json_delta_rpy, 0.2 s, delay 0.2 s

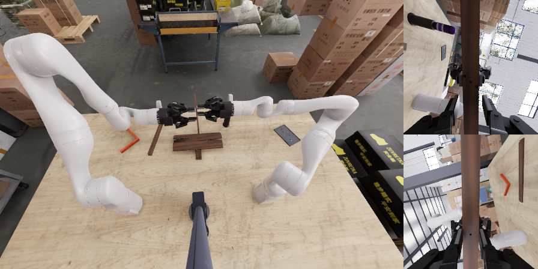R 399 -41 298, 0 100 1, -26 1 -96, 27. L 367 10 307, 1 -100 -1, 25 0 97, 40. Camera -89 -5 814, 56 -4 -83, -7 -100 0

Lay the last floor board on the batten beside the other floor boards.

{"right": {"position": {"x": -6.5, "y": -1.8, "z": -6.8}, "rotation": {"roll": -6.8, "pitch": 5.1, "yaw": -1.4}, "grip": 0.21}, "left": {"position": {"x": 2.1, "y": 36.6, "z": -1.5}, "rotation": {"roll": 1.0, "pitch": -0.1, "yaw": -0.4}}}
